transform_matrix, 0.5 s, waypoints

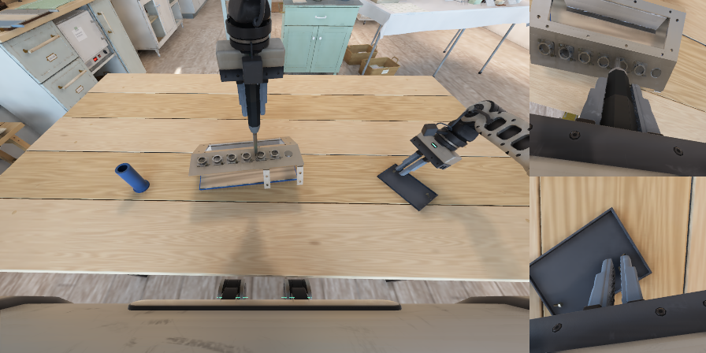R 464 -447 25, -9 41 -91, 98 22 1, 9. L 460 25 253, 0 0 -100, 13 -99 0, 28. Base. Head 0 55. Camera 112 0 490, 57 0 -82, 0 -100 0
right matrix: -0.199 0.976 -0.085 0.464 0.886 0.216 0.411 -0.447 0.420 0.006 -0.908 0.025; gripper: 0.009
left matrix: 0.992 0.128 0.004 0.460 0.128 -0.992 0.004 0.025 0.004 -0.003 -1.000 0.253; gripper: 0.028
base: 0.000 0.000 0.000
head: 0.000 0.961

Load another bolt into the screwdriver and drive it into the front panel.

right matrix: -0.198 0.976 -0.086 0.464 0.887 0.216 0.407 -0.448 0.416 0.004 -0.909 0.018; gripper: 0.010
left matrix: 0.992 0.127 0.000 0.460 0.127 -0.992 0.003 0.026 0.000 -0.003 -1.000 0.248; gripper: 0.000
